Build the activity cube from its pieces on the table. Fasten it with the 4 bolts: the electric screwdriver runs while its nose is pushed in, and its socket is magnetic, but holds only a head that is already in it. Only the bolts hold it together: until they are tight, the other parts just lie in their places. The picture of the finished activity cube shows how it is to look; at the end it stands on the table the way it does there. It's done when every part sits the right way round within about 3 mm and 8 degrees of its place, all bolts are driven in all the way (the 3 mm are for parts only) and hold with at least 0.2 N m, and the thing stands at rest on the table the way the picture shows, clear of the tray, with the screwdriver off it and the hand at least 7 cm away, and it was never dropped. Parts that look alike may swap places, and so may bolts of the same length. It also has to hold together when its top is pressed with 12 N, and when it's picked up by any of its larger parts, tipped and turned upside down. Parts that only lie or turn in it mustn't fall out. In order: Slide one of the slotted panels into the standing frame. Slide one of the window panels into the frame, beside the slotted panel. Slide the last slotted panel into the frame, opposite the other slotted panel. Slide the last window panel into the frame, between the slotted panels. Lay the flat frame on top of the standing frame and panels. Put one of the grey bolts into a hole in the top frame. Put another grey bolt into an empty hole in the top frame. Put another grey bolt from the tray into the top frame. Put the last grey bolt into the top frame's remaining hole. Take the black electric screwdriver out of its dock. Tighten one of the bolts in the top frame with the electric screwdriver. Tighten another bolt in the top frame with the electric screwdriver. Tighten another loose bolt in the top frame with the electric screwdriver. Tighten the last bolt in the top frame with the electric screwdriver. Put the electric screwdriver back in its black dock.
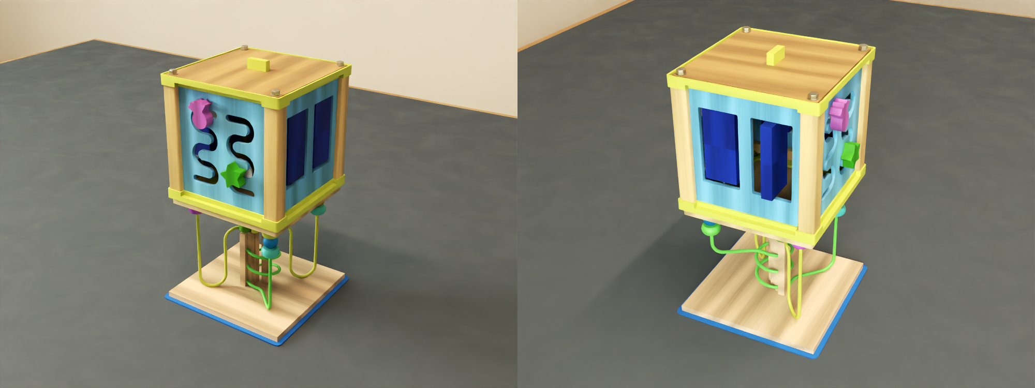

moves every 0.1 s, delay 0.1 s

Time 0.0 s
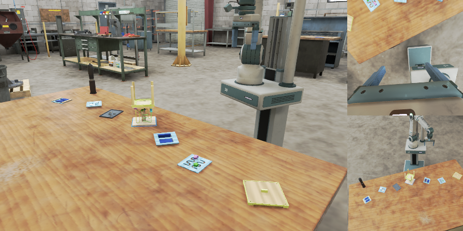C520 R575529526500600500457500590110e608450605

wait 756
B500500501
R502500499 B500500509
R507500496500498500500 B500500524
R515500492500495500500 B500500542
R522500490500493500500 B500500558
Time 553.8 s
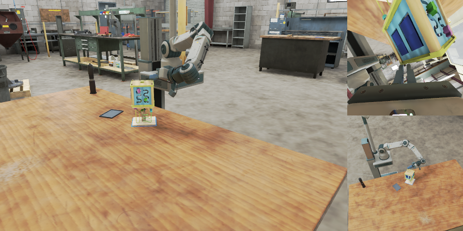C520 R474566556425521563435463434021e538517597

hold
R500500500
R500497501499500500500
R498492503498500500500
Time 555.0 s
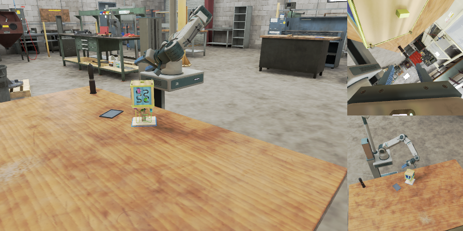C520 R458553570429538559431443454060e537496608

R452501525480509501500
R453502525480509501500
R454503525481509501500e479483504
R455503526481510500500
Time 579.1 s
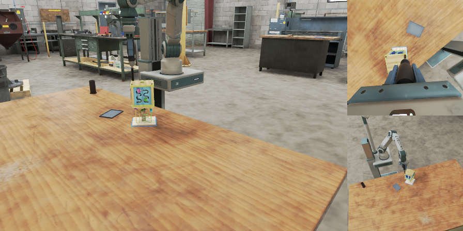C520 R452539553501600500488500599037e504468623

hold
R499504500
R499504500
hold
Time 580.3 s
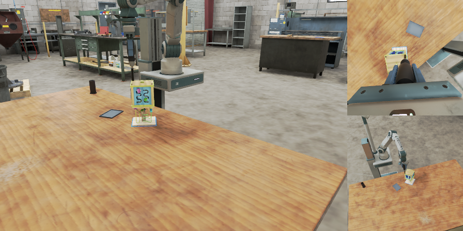C520 R452539553501600500488500599037e504468623

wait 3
R501503498501500502500
R504501495504500503500
R507500491508500506500
R510502486512500509500
R512504483514500510500
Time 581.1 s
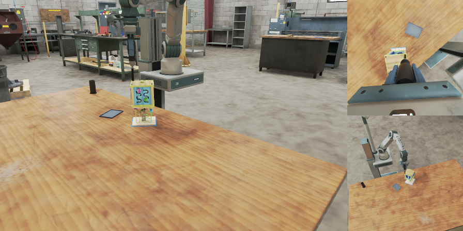C520 R453538551496600506488494599037e505471620

R512505482515500511500
R511505483514500510500
R510505484513500509500
R507501488509500507500
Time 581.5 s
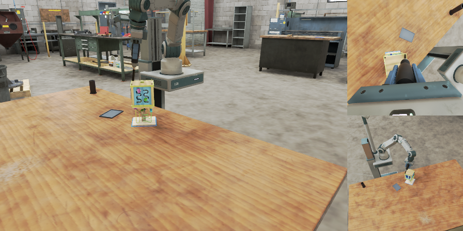C520 R459540544480593530492468594037e509488604

R505496493504500504500
R500487497498500499500
R495480496492500495500
R491480493489500492500
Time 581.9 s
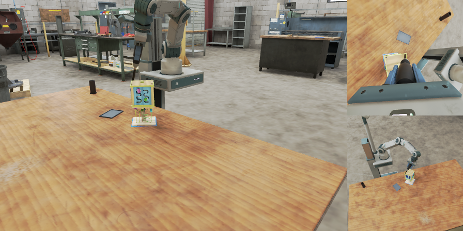C520 R460538541476591534493463593037e508490602

R491486490488500491500
R490493487488500491500
R490496485487500492500
R490498486487500492500
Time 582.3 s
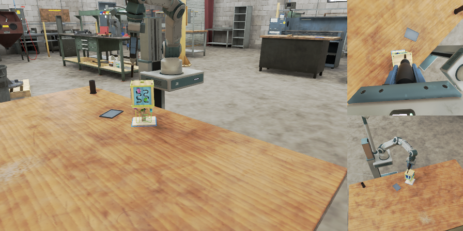C520 R456533537488597519490480597037e501486605

R490500488487500492500
R491502489490500493500
R495504491494500496500
R498504493498500498500
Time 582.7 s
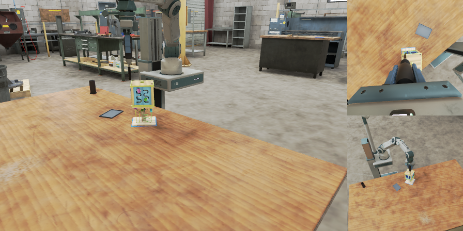C520 R452533532499600502489498599037e496483607

hold
hold
R500499501
hold
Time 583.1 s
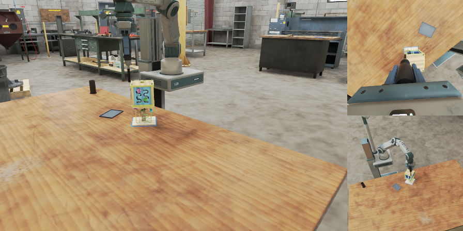C520 R452534530501600500489500599037e494484606

hold
hold
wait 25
R501499500
R504501501
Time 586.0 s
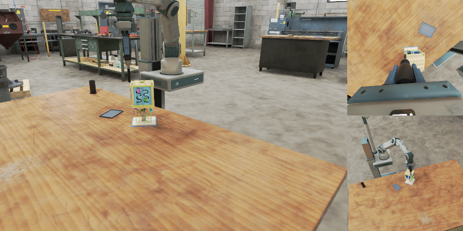C520 R452535530501600500489500599037e494484606

R507504502
R506504502
R503502501
R500502500
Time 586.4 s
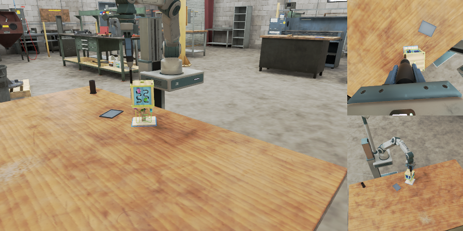C520 R454536530500600500489500599037e496483607

R500504500
R501505501
R501507501e506501499
R501507501
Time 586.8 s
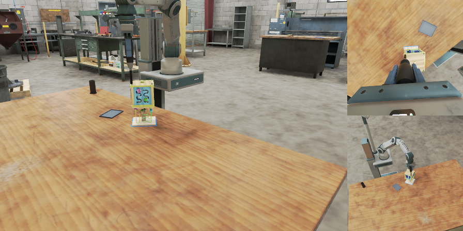C520 R454537531500600500489500599037e497483607

R501507500
hold
R500506499
hold
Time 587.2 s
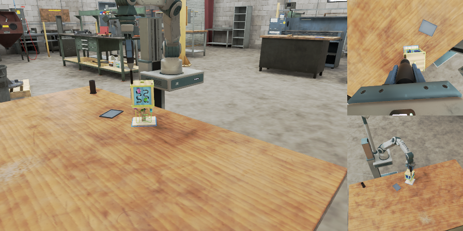C520 R454538531501600500489500599037e498483607

hold
hold
R500505500
hold
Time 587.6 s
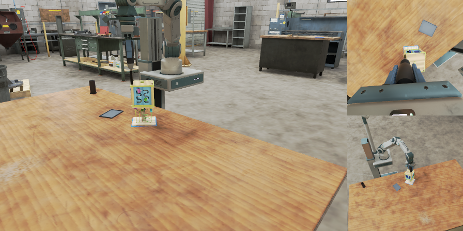C520 R454538531501600500489500599037e498483607

hold
hold
R500505500
hold
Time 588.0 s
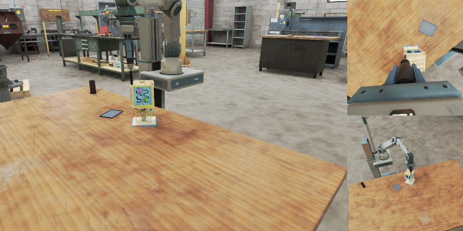C520 R454538531501600500489500599037e498483607

hold
hold
hold
hold
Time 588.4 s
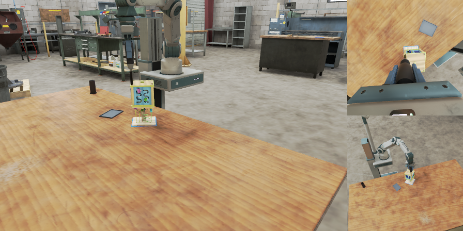C520 R454538531501600500489501599037e498483607

R501505499
hold
R501505500
hold
